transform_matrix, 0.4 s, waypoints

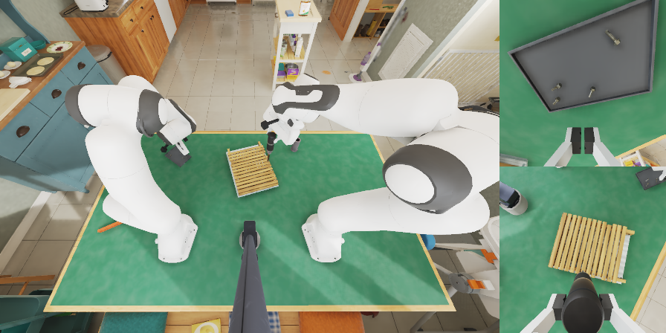R 421 -107 1048, -23 40 -89, 87 50 0, 36. L 531 416 813, 2 -12 -99, 81 59 -5, 4. Head 0 60. Camera -93 0 1656, 50 0 -87, 0 -100 0
right matrix: -0.440 0.868 -0.229 0.421 0.770 0.496 0.402 -0.107 0.462 0.001 -0.887 1.048; gripper: 0.036
left matrix: -0.589 0.808 0.025 0.531 0.800 0.587 -0.120 0.416 -0.112 -0.051 -0.992 0.813; gripper: 0.004
head: -0.001 1.048

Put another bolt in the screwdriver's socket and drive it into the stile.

right matrix: -0.438 0.866 -0.241 0.421 0.769 0.500 0.400 -0.107 0.467 -0.011 -0.884 1.049; gripper: 0.026
left matrix: -0.393 0.919 0.000 0.526 0.919 0.393 -0.006 0.436 -0.006 -0.003 -1.000 0.799; gripper: 0.007
head: -0.002 1.049
